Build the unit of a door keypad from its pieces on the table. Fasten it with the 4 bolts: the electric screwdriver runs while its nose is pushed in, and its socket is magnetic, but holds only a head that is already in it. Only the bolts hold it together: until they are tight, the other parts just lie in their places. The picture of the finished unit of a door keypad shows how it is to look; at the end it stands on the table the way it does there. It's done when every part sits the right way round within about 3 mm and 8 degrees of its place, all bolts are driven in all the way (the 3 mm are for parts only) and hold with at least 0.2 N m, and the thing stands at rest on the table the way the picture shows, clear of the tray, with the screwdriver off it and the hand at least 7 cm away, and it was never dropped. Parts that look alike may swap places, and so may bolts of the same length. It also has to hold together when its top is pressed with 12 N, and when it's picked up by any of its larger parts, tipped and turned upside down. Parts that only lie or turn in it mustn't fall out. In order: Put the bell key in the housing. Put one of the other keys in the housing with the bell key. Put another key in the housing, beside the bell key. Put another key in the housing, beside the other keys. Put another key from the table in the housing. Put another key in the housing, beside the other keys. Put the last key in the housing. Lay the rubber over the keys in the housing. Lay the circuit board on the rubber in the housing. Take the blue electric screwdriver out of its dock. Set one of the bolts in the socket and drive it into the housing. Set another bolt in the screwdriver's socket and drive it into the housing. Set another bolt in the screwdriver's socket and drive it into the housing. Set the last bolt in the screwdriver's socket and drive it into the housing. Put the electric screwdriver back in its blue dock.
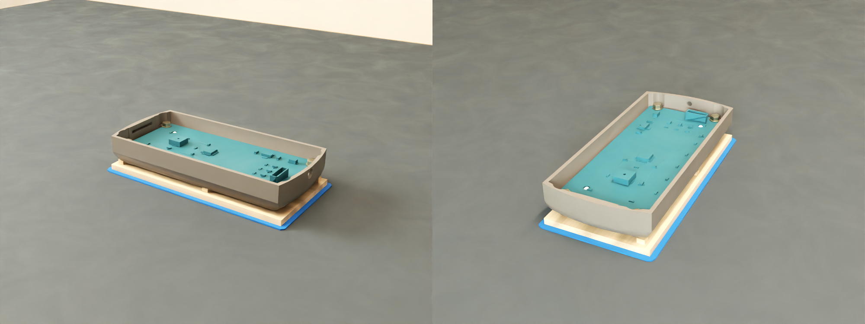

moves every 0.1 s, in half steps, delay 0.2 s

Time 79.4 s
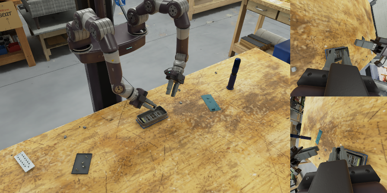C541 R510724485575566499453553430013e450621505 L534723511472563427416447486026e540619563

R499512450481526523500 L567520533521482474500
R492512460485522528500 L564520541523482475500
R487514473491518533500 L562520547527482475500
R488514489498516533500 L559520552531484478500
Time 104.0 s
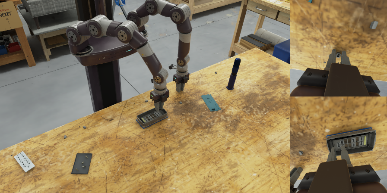C541 R517743506499600501415500447019e475634527 L555756563500600500416500446020e545630570

L498498499
hold
hold
hold
hold
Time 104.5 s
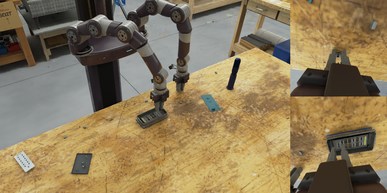C541 R517743506499600501415500447019e475634527 L555756563500600500416500446020e545629570

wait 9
L497498500500500500494
hold
hold
hold
L499496502500500500486
hold
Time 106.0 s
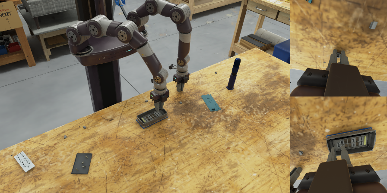C541 R517743506499600501415500447019e475634527 L555756563500600500416500446014e545629570

L497498500
hold
hold
hold
hold
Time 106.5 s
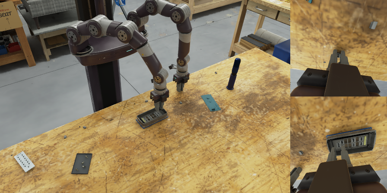C541 R517743506499600501415500447019e475634527 L555756563500600500416500446013e545629570

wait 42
R497484493497500498500 L501482498501500496500
R496470482491498496500 L509464494502500494500
R494464461483498490500 L518460481495502489500
R493466441474498484500 L531466468483504483500e503472500
R491468427472496480500 L538468454476506478500
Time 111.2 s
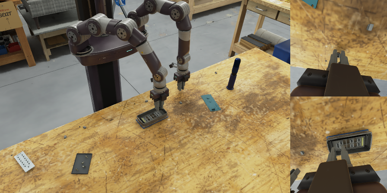C541 R517740503502600496416499446019e474631527 L556751561503600499415502447013e543626570

R491470420475494477540 L542466441476506475500
R486474423479492475540 L526466430473506483500
R486468423481492469540 L508466420469510492500
R486470426482492467540 L487470419466512503500
